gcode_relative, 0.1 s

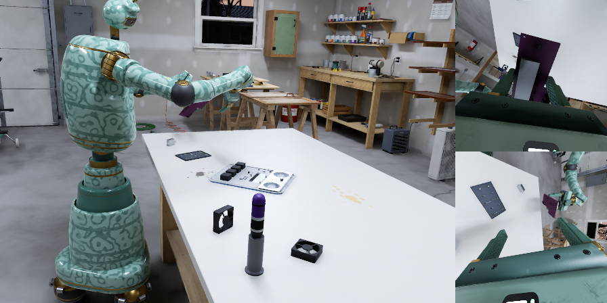R 504 -186 295, -22 81 -54, -11 53 84, 105. L 452 148 199, -2 -78 -62, 92 23 -31, 64. Base. Camera -2 -1827 557, 31 91 -28, 95 -31 4

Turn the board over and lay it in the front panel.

T1 G91 G1 X0.7 Y15.3 Z-4.6 A6.2 B0.9 C-2.1 S104.8
T2 G91 G1 X-2.7 Y-11.0 Z9.3 A-3.7 B5.8 C2.7 S53.7
